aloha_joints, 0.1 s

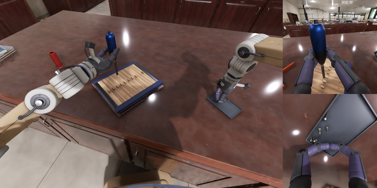R joints 93 43 -116 59 -67 13 -44, 454 -464 6, 0 0 -100, -89 46 0, 0, tips 0 -8 129, 0 5 129. L joints 48 25 -54 104 -5 -31 143, 572 20 263, 78 -62 -7, -62 -78 3, 21, tips 0 -9 150, 0 -46 156. Torso joints 439. Base. Head -8 50. Camera 104 -12 543, 63 -9 -77, -14 -99 0
[0.840, 0.435, -0.942, 1.816, -0.093, -0.537, 2.494, 0.16, 0.000, -0.009, 0.150, 0.000, -0.046, 0.156, 1.617, 0.758, -2.033, 1.035, -1.169, 0.227, -0.770, 0.00, 0.000, -0.008, 0.129, 0.000, 0.005, 0.129, 0.439, 0.000, 0.000, 0.000, -0.138, 0.874]

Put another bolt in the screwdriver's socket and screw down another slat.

[0.841, 0.435, -0.942, 1.817, -0.094, -0.539, 2.493, 0.05, 0.001, -0.062, 0.101, -0.001, 0.026, 0.139, 1.615, 0.759, -2.032, 1.037, -1.168, 0.227, -0.769, 0.03, 0.000, -0.012, 0.129, 0.000, 0.011, 0.130, 0.439, 0.000, 0.000, 0.000, -0.137, 0.874]
